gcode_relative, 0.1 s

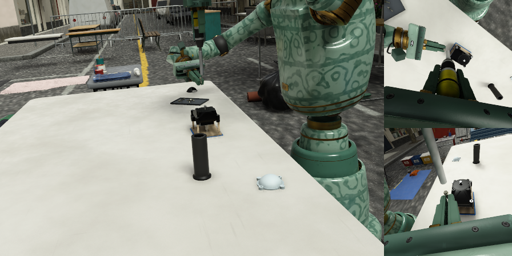R 473 -10 155, -25 91 -34, 96 27 0, 3. L 466 15 338, 1 0 -100, -33 94 0, 31. Base. Camera 680 1366 428, -11 -95 -31, -99 14 -8

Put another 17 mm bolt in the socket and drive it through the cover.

T1 G91 G1 X0.0 Y0.0 Z0.0 A0.0 B0.0 C0.0 S0.1
T2 G91 G1 X0.6 Y-2.2 Z-1.4 A0.0 B0.0 C0.0 S21.2
